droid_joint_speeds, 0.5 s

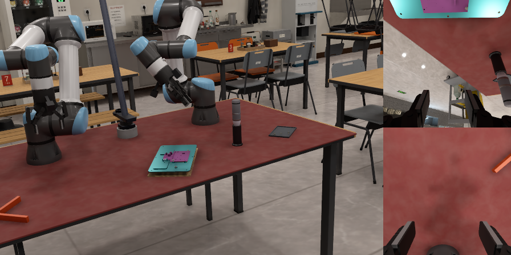R joints -28 -27 128 101 90 -28, 378 -437 985, 0 -1 -100, 0 -100 1, 81. L joints 40 10 101 113 128 -89, 487 74 1019, 43 44 -79, -77 63 -7, 47. Camera 1955 -728 1427, -83 47 -30, 50 86 -6

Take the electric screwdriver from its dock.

[0.00, 0.00, 0.00, 0.00, 0.00, 0.00, 0.05, -0.64, -0.50, 0.35, 0.01, -0.63, -0.53, 0.29]
